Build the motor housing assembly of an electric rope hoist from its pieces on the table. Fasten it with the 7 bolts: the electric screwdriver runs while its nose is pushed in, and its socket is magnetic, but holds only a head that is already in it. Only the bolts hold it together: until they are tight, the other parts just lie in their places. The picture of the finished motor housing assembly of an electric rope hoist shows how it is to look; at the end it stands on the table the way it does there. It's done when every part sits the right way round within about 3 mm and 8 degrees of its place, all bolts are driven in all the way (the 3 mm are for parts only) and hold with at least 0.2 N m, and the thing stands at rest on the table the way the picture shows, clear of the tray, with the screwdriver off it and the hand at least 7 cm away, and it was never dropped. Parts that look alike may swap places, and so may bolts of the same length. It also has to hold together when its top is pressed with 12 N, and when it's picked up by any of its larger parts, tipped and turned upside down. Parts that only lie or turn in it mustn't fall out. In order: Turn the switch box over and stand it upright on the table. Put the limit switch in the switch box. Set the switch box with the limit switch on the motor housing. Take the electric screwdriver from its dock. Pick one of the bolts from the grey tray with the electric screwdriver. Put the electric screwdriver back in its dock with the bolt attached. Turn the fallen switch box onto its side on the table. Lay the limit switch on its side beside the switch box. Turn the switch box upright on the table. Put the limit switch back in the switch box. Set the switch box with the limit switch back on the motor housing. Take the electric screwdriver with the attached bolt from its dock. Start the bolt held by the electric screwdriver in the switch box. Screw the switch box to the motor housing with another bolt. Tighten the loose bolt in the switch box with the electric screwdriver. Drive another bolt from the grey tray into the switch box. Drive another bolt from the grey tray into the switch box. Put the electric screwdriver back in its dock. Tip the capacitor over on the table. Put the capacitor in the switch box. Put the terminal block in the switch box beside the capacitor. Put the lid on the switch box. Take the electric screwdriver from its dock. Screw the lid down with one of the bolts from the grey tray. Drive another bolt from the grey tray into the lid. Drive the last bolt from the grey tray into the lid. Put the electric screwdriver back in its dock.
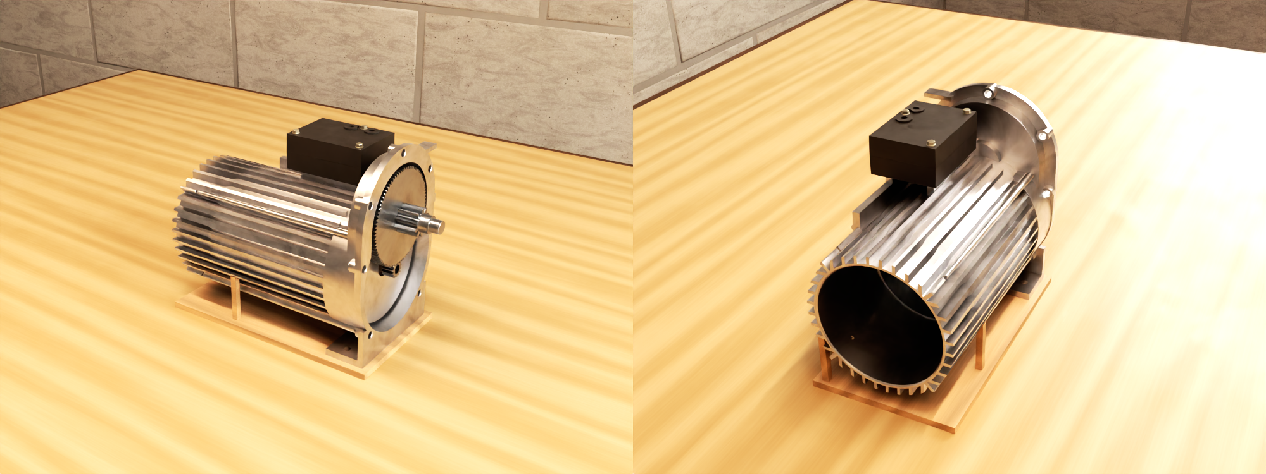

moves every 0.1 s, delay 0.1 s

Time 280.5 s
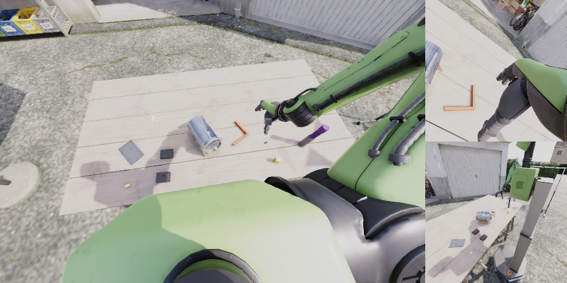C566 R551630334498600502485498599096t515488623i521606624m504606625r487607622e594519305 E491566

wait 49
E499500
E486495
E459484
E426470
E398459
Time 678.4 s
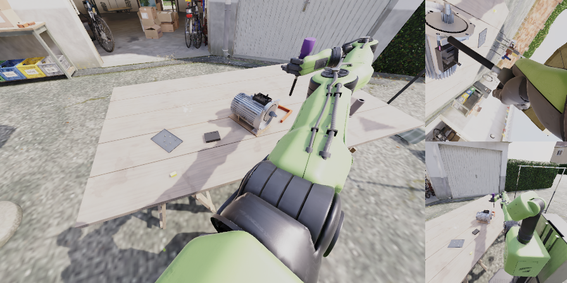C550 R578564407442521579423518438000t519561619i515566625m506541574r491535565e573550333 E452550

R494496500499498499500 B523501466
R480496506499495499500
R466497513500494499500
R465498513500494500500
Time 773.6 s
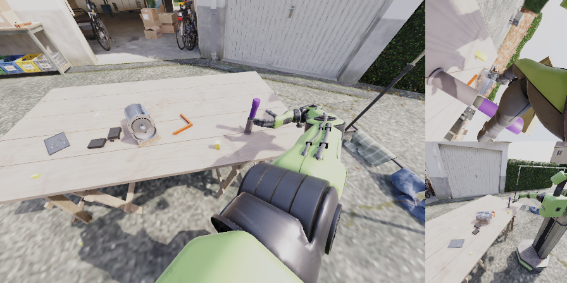C550 R563622392426520565435507424096t515487623i520601626m504606625r488607621e581578323 E452550

hold
hold
hold
hold
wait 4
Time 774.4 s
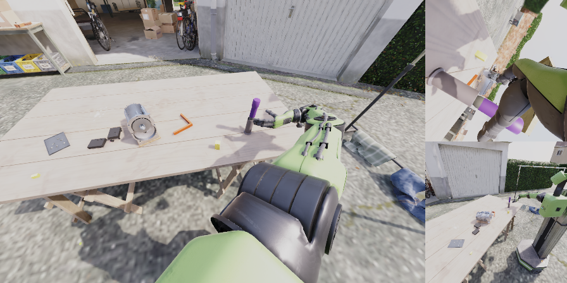C550 R563622392426520565435507424096t515487623i520601626m504606625r488607621e581578323 E452550

hold
hold
hold
hold
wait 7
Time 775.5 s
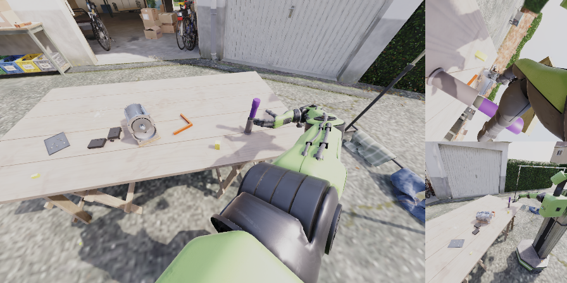C550 R563622392426520565435507424096t515487623i520601626m504606625r488607621e581578323 E452550

hold
hold
hold
hold
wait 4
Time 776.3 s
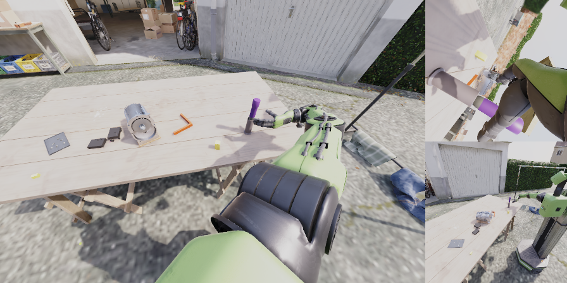C550 R563622392426520565435507424096t515487623i520601626m504606625r488607621e581578323 E452550

hold
hold
hold
hold
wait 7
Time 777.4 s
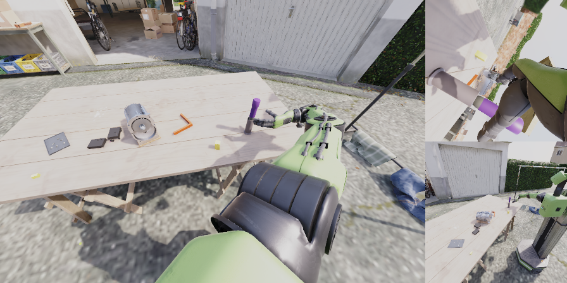C550 R563622392426520565435507424096t515487623i520601626m504606625r488607621e581578323 E452550

Ri500504498m500491500r500496501
Ri498504498m500465492r499477499
Ri496504498m501445470r501443481
Ri496504498m502453455r502442456
Rm502477464r502465452
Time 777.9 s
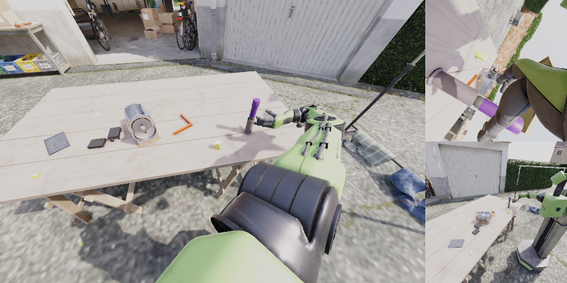C550 R563622392426520565435507424081t515488623i518601625m504567614r488575618e581578323 E452550

hold
Rm500498493
Rm500500495r500500494
hold
